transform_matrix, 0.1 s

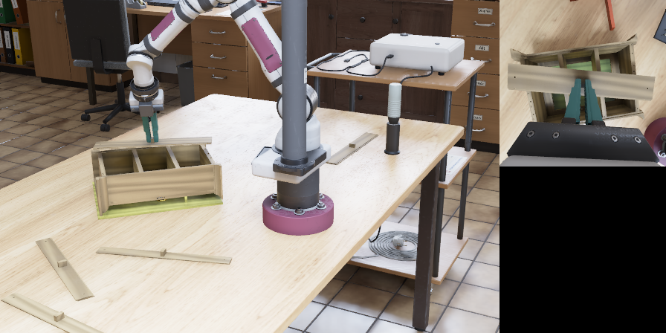R 413 11 914, 18 -32 -93, -86 -51 1, 7. Camera -715 1460 1517, 47 -81 -35, -87 -49 -2
matrix: 0.481 -0.859 0.176 0.413 -0.797 -0.512 -0.321 0.011 0.365 0.014 -0.931 0.914; gripper: 0.007

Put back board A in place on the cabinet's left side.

matrix: 0.591 -0.772 0.233 0.435 -0.713 -0.636 -0.296 -0.012 0.377 0.009 -0.926 0.909; gripper: 0.000
